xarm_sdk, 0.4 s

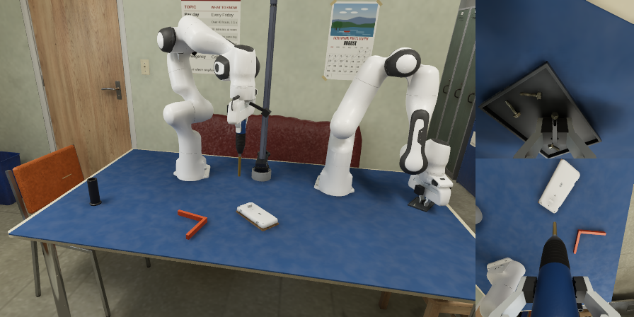R 369 -53 365, 0 -1 -100, 99 -17 0, 37. L 132 738 16, 0 0 -100, 94 35 0, 5. Camera 1489 128 681, -92 -16 -36, -18 98 2
right.set_servo_cartesian([369.4, -53.1, 365.4, 179.9, 0.6, 80.1])
right.set_gripper_position(392)
left.set_servo_cartesian([132.4, 738.0, 16.4, -179.8, -0.3, 110.5])
left.set_gripper_position(50)

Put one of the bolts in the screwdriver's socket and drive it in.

right.set_servo_cartesian([369.3, -53.1, 366.6, 179.9, 0.6, 80.1])
right.set_gripper_position(286)
left.set_servo_cartesian([132.4, 738.1, 16.4, -179.8, -0.4, 110.5])
left.set_gripper_position(18)
